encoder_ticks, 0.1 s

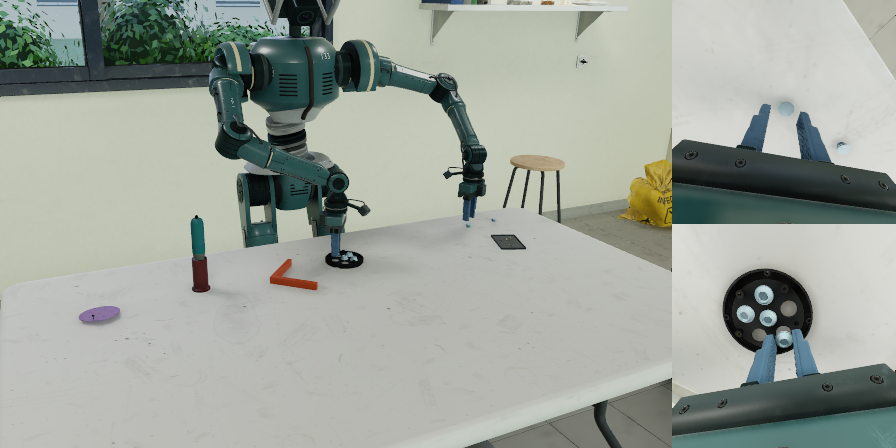R joints 63 16 -103 83 -115 68 18, 408 -31 799, 0 0 -100, 84 -54 0, 21. L joints 8 78 -45 89 -104 54 -141, 314 505 802, 0 -1 -100, -50 87 -1, 34. Torso joints 491. Base. Camera 1935 -759 1491, -85 40 -34, 43 90 1
2767,2225,880,2989,743,2827,2250,21,2139,2936,1537,3066,870,2664,446,34,491,0,0,2048

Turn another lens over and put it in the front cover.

2766,2225,880,2989,743,2827,2250,19,2138,2931,1534,3062,859,2660,451,34,491,0,0,2048
